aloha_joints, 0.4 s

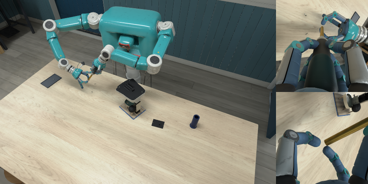R joints 59 78 -90 108 -26 35 157, 377 -226 122, 0 82 -57, 98 12 17, 10, tips 0 -12 111, 95 0 110, 0 11 111, -94 0 111. L joints 79 15 -63 96 -104 66 61, 374 -148 244, 2 -57 -82, 85 -43 32, 22, tips 0 17 123, 16 0 123, 0 -19 122, -18 0 122. Torso joints 461. Base. Camera 1212 430 1079, -64 -21 -74, -29 96 -1
[1.371, 0.267, -1.097, 1.675, -1.820, 1.157, 1.058, 0.18, 0.000, 0.017, 0.123, 0.016, 0.000, 0.123, 0.000, -0.019, 0.122, -0.018, 0.000, 0.122, 1.030, 1.356, -1.574, 1.892, -0.460, 0.607, 2.733, 0.08, 0.000, -0.012, 0.111, 0.095, 0.000, 0.110, 0.000, 0.011, 0.111, -0.094, 0.000, 0.111, 0.461, 0.000, 0.000, 0.000]

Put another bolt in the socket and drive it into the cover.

[1.374, 0.271, -1.093, 1.680, -1.817, 1.161, 1.061, 0.06, 0.000, -0.004, 0.110, -0.015, -0.007, 0.101, 0.000, 0.013, 0.099, 0.011, -0.008, 0.103, 1.029, 1.363, -1.572, 1.892, -0.457, 0.613, 2.729, 0.09, 0.000, -0.013, 0.111, 0.096, 0.000, 0.108, 0.000, 0.012, 0.111, -0.096, 0.000, 0.109, 0.461, 0.000, 0.000, 0.000]
